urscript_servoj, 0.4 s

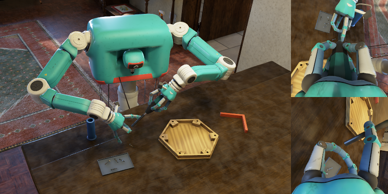R joints 49 51 -55 104 -84 54 -146, 434 -99 102, 0 71 -71, 97 16 16, 0, tips 0 -4 110, 76 0 122, 0 4 110, -75 0 122. L joints 63 42 -51 108 -89 62 -45, 428 13 217, 0 -70 -71, -42 -64 64, 26, tips 0 20 122, 20 0 122, 0 -20 122, -20 0 122. Torso joints 420. Base. Camera 1527 -386 1104, -77 25 -58, 28 96 4
servoj([0.8581, 0.8949, -0.9606, 1.8233, -1.4606, 0.9365, -2.5434]) # right
rq_move(255) # right
set_thumb([0.000, -0.004, 0.110]) # right
set_index([0.076, 0.000, 0.122]) # right
set_middle([0.000, 0.004, 0.110]) # right
set_ring([-0.075, 0.000, 0.122]) # right
servoj([1.1074, 0.7382, -0.8876, 1.8886, -1.5519, 1.0847, -0.7839]) # left
rq_move(202) # left
set_thumb([0.000, 0.020, 0.122]) # left
set_index([0.020, 0.000, 0.122]) # left
set_middle([0.000, -0.020, 0.122]) # left
set_ring([-0.020, 0.000, 0.122]) # left
set_torso([0.420])
set_base([0.000, 0.000, 0.0000])

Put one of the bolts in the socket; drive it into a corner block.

servoj([0.8581, 0.8948, -0.9604, 1.8220, -1.4601, 0.9367, -2.5407]) # right
rq_move(254) # right
set_thumb([0.000, 0.001, 0.105]) # right
set_index([0.075, 0.000, 0.122]) # right
set_middle([0.000, -0.005, 0.102]) # right
set_ring([-0.076, 0.000, 0.122]) # right
servoj([1.1128, 0.7366, -0.8894, 1.8826, -1.5465, 1.0844, -0.4243]) # left
rq_move(232) # left
set_thumb([0.000, -0.006, 0.104]) # left
set_index([-0.020, -0.005, 0.088]) # left
set_middle([-0.001, 0.022, 0.087]) # left
set_ring([0.022, -0.005, 0.085]) # left
set_base([0.000, 0.000, 0.0003])
